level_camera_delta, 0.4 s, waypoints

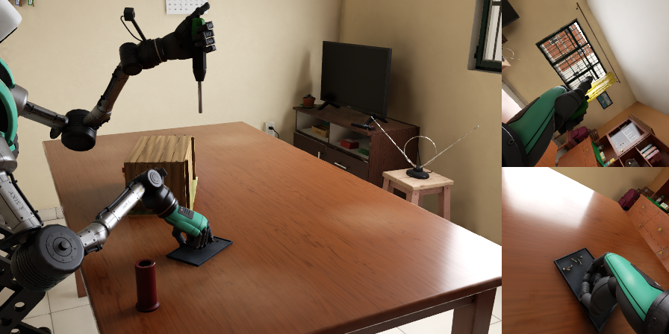R -140 584 1163, 0 98 18, 100 0 -2, 0, tips 18 40 106, 20 52 108, 7 45 63, -10 42 56, -22 42 51. L -87 52 1255, 80 -23 -56, -54 15 -83, 0, tips 68 -94 79, 21 -37 82, 6 -28 71, -11 -29 71, -29 -44 76. Base. Camera 582, 0 30 95, 100 0 0

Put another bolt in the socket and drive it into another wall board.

R501467504494494493500t501503498i500496498r500500500l501499501 L498499483500500500500t496498501i500500498m500497495r500499496l500500499 B500500500
